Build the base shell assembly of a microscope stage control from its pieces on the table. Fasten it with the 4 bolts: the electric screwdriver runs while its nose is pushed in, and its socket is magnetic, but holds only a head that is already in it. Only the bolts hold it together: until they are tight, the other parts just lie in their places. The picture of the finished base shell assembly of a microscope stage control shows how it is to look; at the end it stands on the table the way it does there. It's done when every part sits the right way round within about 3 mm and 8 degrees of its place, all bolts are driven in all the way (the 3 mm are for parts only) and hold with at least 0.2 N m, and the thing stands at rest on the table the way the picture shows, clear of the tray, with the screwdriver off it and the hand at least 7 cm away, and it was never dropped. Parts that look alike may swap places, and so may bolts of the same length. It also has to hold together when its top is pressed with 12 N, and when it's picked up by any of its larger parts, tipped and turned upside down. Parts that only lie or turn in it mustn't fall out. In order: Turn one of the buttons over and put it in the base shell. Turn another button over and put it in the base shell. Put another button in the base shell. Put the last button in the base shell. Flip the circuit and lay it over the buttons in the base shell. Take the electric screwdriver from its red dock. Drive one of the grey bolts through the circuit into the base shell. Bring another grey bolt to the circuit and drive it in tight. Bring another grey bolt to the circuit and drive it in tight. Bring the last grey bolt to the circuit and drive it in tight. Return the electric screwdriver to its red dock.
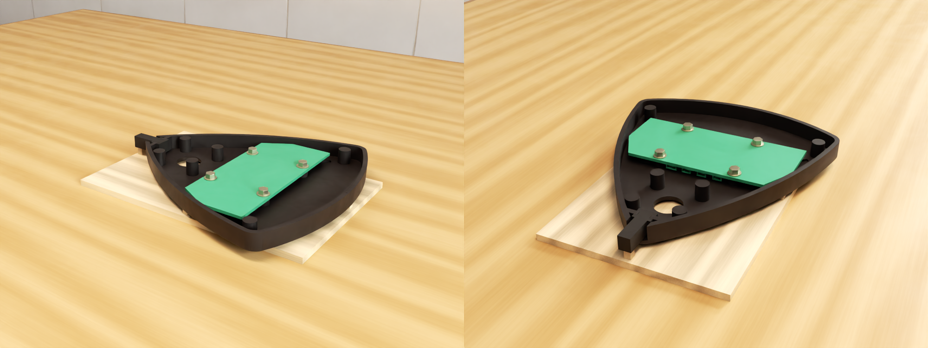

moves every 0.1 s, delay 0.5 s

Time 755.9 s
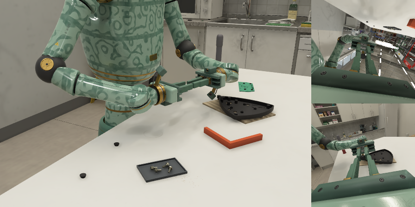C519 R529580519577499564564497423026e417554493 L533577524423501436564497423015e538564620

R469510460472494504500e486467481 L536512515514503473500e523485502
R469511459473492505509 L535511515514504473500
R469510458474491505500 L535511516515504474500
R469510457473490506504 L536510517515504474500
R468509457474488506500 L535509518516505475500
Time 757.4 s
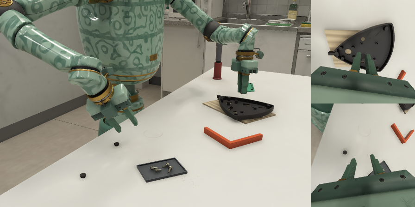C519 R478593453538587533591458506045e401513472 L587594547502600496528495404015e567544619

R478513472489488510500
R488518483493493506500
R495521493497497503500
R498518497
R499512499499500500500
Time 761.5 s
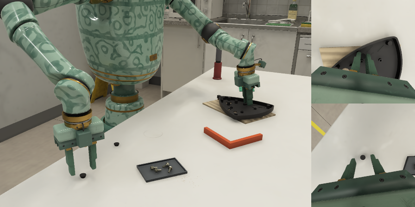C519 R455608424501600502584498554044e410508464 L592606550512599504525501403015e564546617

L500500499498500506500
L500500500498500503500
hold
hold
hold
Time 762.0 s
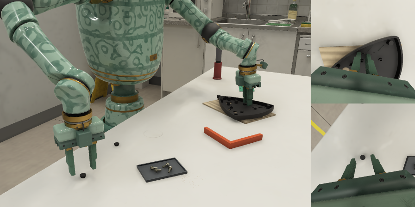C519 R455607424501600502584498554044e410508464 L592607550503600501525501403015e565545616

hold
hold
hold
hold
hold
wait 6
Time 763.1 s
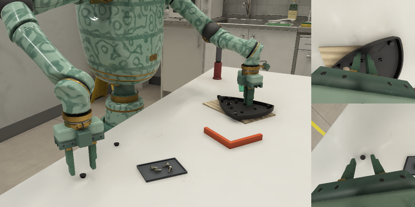C519 R455608424501600502584498554044e410508464 L592607549499600499525500403015e565545617

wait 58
R500500500500500500482
R500501500
R499504500
R499505500
R500506500
R500505500
R500504501
R500503501
R500503501
R499503500
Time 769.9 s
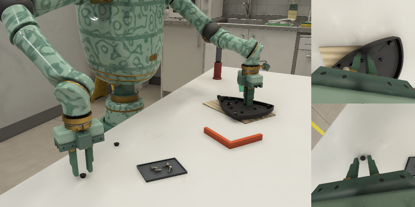C519 R455609424501600502584498554026e410511465 L592607549499600499525500403015e565545617

R500502499
R500502500
R500500500
hold
hold
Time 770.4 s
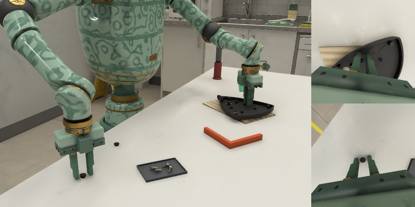C519 R455612425501600502584498554026e410513465 L592607549499600499525500403015e565545617

hold
hold
hold
R500499500
R500498500
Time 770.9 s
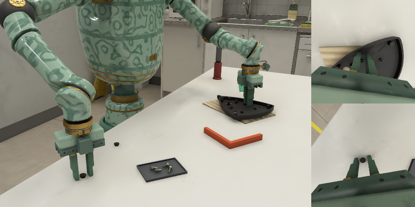C519 R455612424501600502584498554026e410514466 L592607549499600499525500403015e565545617

R500497500
R500497500
hold
hold
R500500500500500500496
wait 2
R500499501500500500478
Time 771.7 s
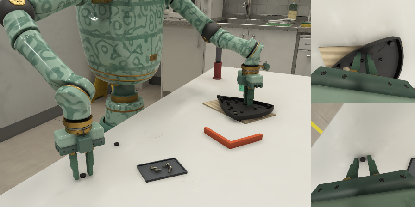C519 R455611424501600502584498554026e410513465 L592607549499600499525500403015e565545617

hold
hold
hold
hold
hold
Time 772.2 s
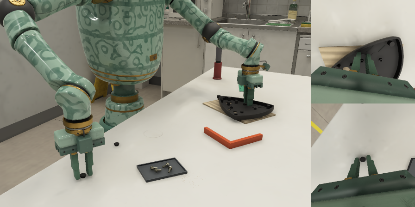C519 R455611424501600502584498554015e410513465 L592607549499600500525500403015e565545617

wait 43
L500500500500500500514
L500500500500500500505
R499498500 L500499500
R499493500 L500494501
R500487502 L501487501
R504481505502501498500e496485499 L501479503
R510478510504503495500 L503474506500500500480
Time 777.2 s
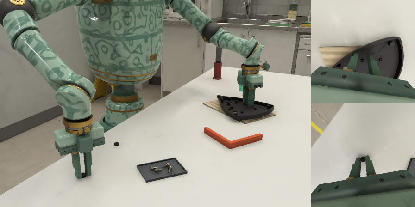C519 R455611424501600502584498554015e410513465 L592607549499600499525500403028e565545617

R520481518508506491500 L508477515
R531487525511508486500 L514483525
R540492531512509483500 L519491534
R544495535512509481500 L520496536
R545496536511508481500 L516498529
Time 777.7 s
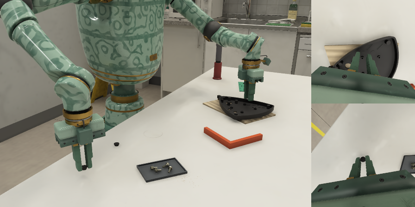C519 R458604426505600504585494552015e408507465 L593598551499600499525500403000e567543619

R545496535509507482500 L510499518
R545496535506505484500 L505499508
R544497535503503485500 L502500503
R543497534500501487500 L500500501
R542497533498499489500e507525507
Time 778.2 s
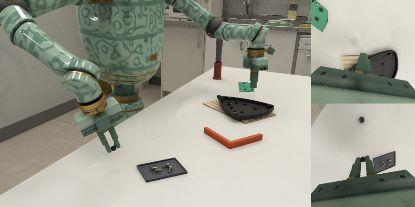C519 R479599443536591521585459534015e405513469 L602593567499600499525499403000e571541633

R542498534496497491500
R541499535495494493500
R541499536493492495500
R540500535491490497500e525534508
R540500535490487498500
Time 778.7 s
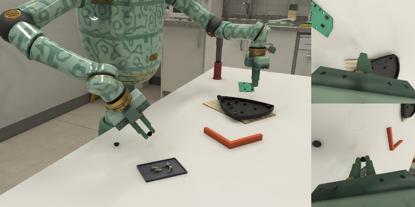C519 R502597461558579523573438529015e406524472 L603593569499600499525500403000e571540634

R540500535489485499500
R539499535488484501500
R538499534488483502500
R537500534488481503500
R536502534487480504500
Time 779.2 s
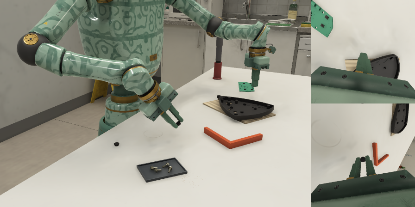C519 R525597480560577522562438549015e419541476 L603593569499600499525500403000e571541634

R535502534486479505500e556513514
R534501535486477505500
R534501536486476506500
R535500535486476506500
R535496534486475507500
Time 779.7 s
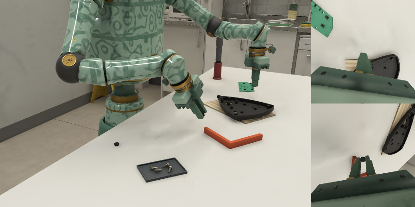C519 R546598499549585522541456580015e445553479 L603593569499600499525500403000e571541634

R534493534486474507500
R531495531487476507500
R527500526489480506500
R519507518493486504500
R510512510496492502500
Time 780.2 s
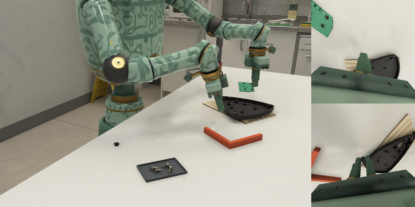C519 R564599517532593517507480598015e471554486 L603593569499600499525500403000e571540634

R503513504
R500510500500499499500
hold
hold
hold
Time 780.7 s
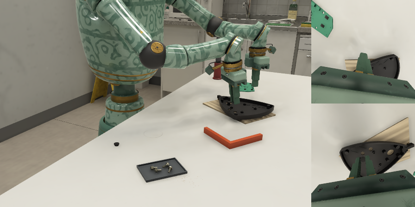C519 R578600531516599507472498596015e498547500 L603594569499600499525500403000e571540634

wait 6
R500501500
R499503500
R499504499500501500500
R499505498
R499505499
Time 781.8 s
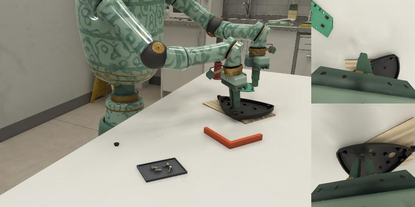C519 R578603532516598506470499595015e499547502 L603593569499600499525500403000e571540634

R499504500
R500503500
R501503500
R501502500
R501502500
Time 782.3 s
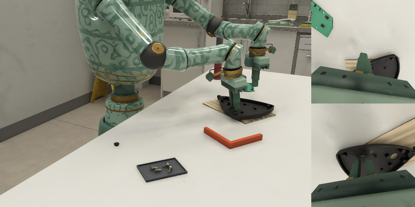C519 R578606531516599506471499596015e499548503 L603593569499600499525500403000e571540634

R501502500
R501502500
R500499500
hold
hold
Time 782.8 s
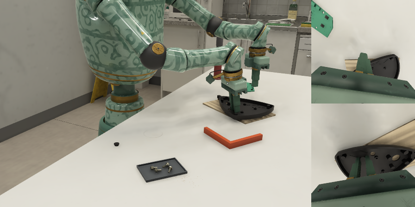C519 R578608531516599506471499596015e499548503 L603593569499600499525500403000e571540634

hold
hold
hold
hold
hold
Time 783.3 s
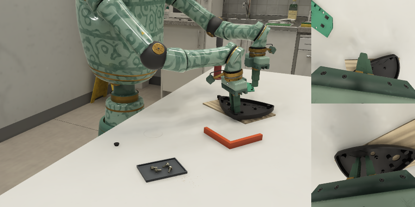C519 R579608531516599506471499596015e499548504 L603593569499600499525500403000e571540634

R500500501
hold
R499500500499500500500
R498501500499500502500
R498501500499500505500
R500501500498500508500
R500501500497500508500
R500501501498500506500
R500500501499500504500
hold
R500500501500500501500
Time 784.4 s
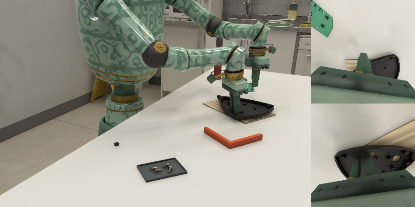C519 R578608531509599504471499596015e502546506 L603593569499600499525500403000e571540634

hold
hold
hold
hold
hold
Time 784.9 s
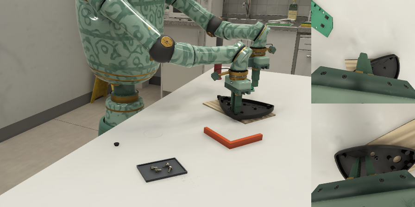C519 R578609531502600502471499596015e506543510 L603593569499600499525500403000e571540634

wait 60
R500500500500500499514
R500500500500500499505
hold
hold
R499499500 L500499500500501500514
R499494499 L500499501500507500509
R500487499 L500499503500514500532
R499478499500501500500 L501499505501525500500
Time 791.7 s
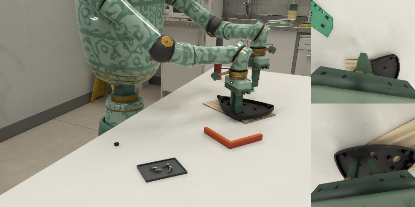C519 R578609532502600502471499596020e506543510 L603593569499600499525500403000e571540634

R494474496500502500496 L502499506501534501540
R483478490500505501500 L503498506500538501531
R471486484501509501500 L503498506500540501533
R461493479501512501500 L502498507501541500500
R455498476500514501507 L502497507501542500507
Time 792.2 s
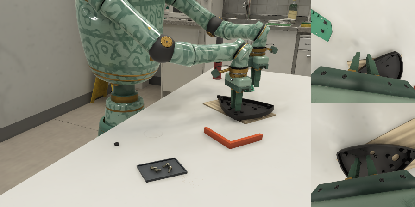C519 R578603531502600502472499596020e506543508 L604593570498600500503500400038e572540635

R453499475500514501500 L502498506501541501500
R452498474500514501508 L503498507500541501500
R452500473501515502500 L503498507500541500500
R452501473501515502508 L503498507500541500500
R453501472500514502500 L503498506500539501500
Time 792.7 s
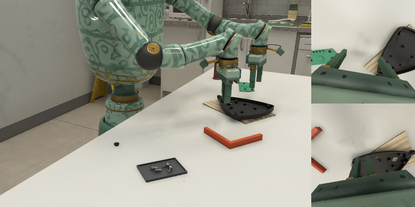C519 R564596523503600502486498599016e496547497 L605593574498600503439501421100e572539638

R454501471500514501504 L503498506500535500500
R455501471500515501500 L502498505500527500500
R453501472500515501500e451487483 L501499503500517500500
R453501473501515501500 L501499501500508500500
R453501473501514501500
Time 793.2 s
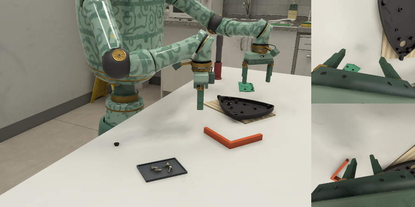C519 R536596506502600501516498599039e467548477 L608592578500600504400500494100e573538641

R452501473500514501500
R452500473500514501500
R452500473500514501500
R452500473500515501500
R453500473500515501500
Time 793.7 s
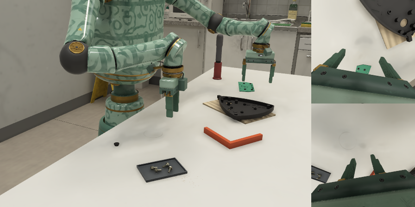C519 R511597491502600502542498591043e440539467 L610591580501600504403500523100e573537642

R456501475500513501500
R464505479500511500500
R473510484500509500500
R484517491
R493521496500502501500
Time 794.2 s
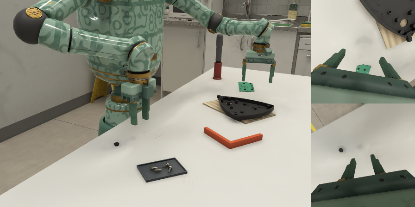C519 R485597476501600501566498575043e417513461 L610591580501600504403500523100e573537642

R498518499
R499511500500500500500
R499505500
hold
R500500501
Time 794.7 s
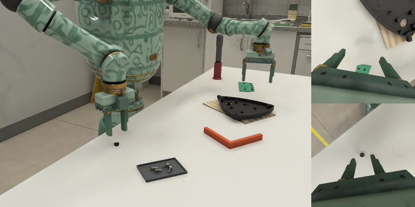C519 R472604468500600501575499566043e415502460 L610591580501600504403500522100e573537642

hold
hold
hold
hold
R500500500500500500483
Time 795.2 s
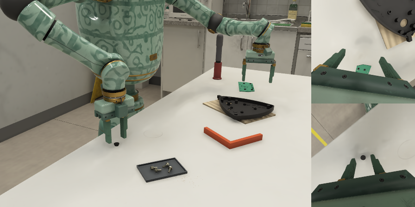C519 R472607468500600501575499566043e415505461 L610591580501600504403500522100e573537642

R500501500
R499503500
R499505500
R500505500
R500505500
R500504500
R500504500
R500503501
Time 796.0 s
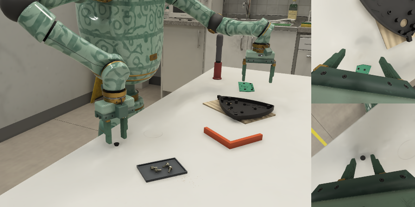C519 R472608468500600501575499566043e414507461 L610591580501600504403500522100e573537642

R500503501
hold
R499502500
R499503499
R499503500
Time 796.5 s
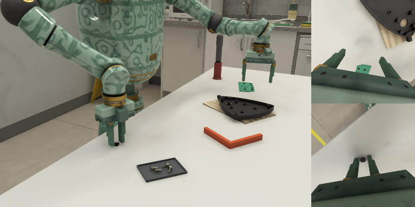C519 R472611468500600501575499566026e414509462 L610591580501600504403500522100e573537642

R500500500
hold
hold
hold
hold
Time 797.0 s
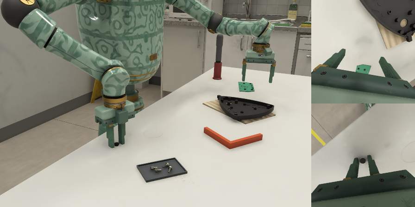C519 R472612468500600501575499566026e414510462 L610591580501600504403500522100e573537642

hold
hold
R500499500
R499497500500500500496
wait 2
R500500500500500500478
hold
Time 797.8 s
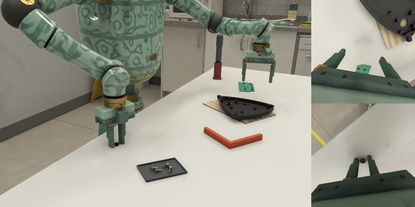C519 R472612468500600501575499566026e414510462 L610591580501600504403500522100e573537642

hold
hold
hold
hold
hold
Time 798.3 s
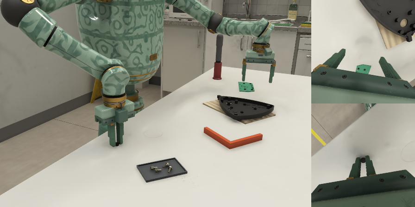C519 R472611468500600501575499566015e414509462 L610591580501600504403500522100e573537642

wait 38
R500499500
R500495500
R500490501
R502483503500499500500
R506477504500497500500
R516478510501493499500
R526485517501488499500
R534492524501484499500
R539497529501481498500
R542499530501480498500
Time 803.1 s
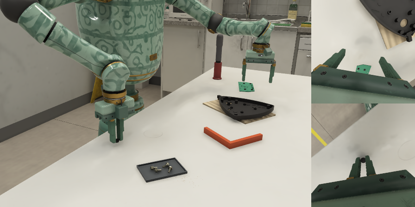C519 R473606469500600501574499567015e415504461 L610591580501600504403500522100e573537642

R542499529501480498500
R543498529501480497500
R543498528501481497500
R542498528501481498500
R542498527500481497500
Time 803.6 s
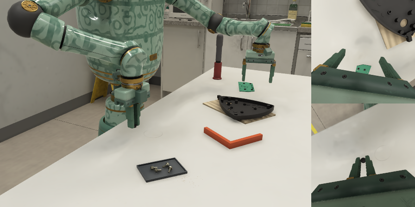C519 R490600481502600503553496585015e421524464 L610591580501600504403500522100e573537641

R542498528500480497500
R541499528500480497500
R541499528500480497500
R541498528500481496500e540513520
R542497528500481496500
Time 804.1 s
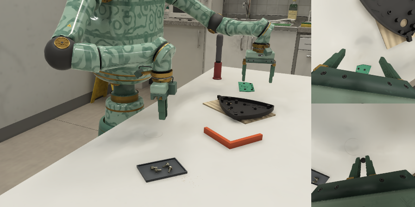C519 R514599497505600507518493598015e443543470 L610591580501600504403500522100e573537641

R542496528500481496500
R543496528500481496500
R542498529500481496500
R542498529500480496500
R541497528500481496500
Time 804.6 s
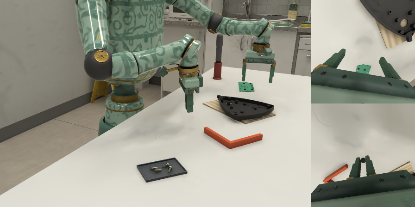C519 R534599511507599508483493598015e462550477 L610591580501600504403500522100e573537642

R538499526500482496500
R535503524499484496500
R525509517499489496500
R514514510500493497500
R505514503
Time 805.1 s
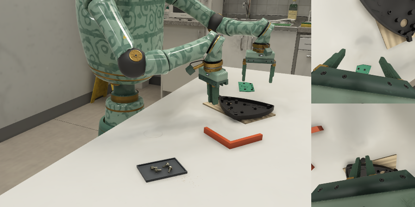C519 R560597529509599512445495583015e489549493 L610591580501600504403500522100e573537642

R501511500
R500507500
R499503500
hold
hold
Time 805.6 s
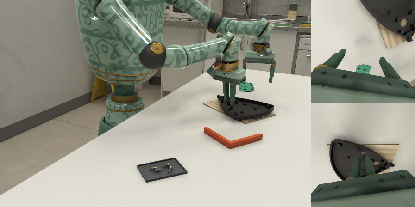C519 R573601539511599513427499568015e499548503 L610591580501600504403500522100e573537642

hold
hold
hold
hold
hold
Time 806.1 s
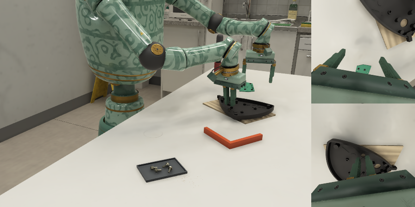C519 R573604539511598513427499569015e498548503 L610591580501600504403500522100e573537642

hold
R499502500
R498505499
R498505499
R498505499
R499504500
R500503501
R501503501
R501503501
R501502501
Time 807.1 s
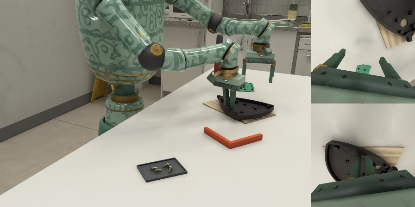C519 R573606538511598513427499569015e497549503 L610591580501600504403500522100e573537642

R501502502
hold
R500499500
hold
hold
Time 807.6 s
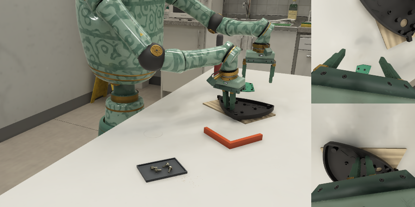C519 R573608539511598513427499569015e498549504 L610591580501600504403500522100e573537642

R499500500
hold
hold
hold
hold
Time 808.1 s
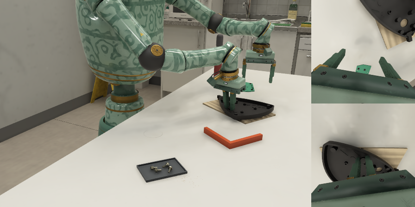C519 R573608539512598513427499569015e498549504 L610591580501600504403500522100e573537642

R498499501
R498500500
hold
R499501499499500502500
R499500499497500504500
R499500500495500505500
R499501501494500505500
R499501501495500505500
R499500501497499504500
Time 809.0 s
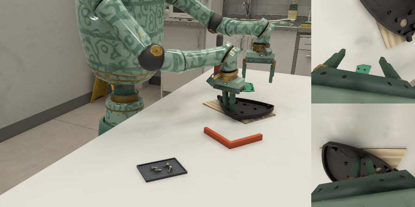C519 R573608539510599513427499569015e498549504 L610591580501600504403500522100e573537642

R499500501498499502500
hold
hold
hold
hold
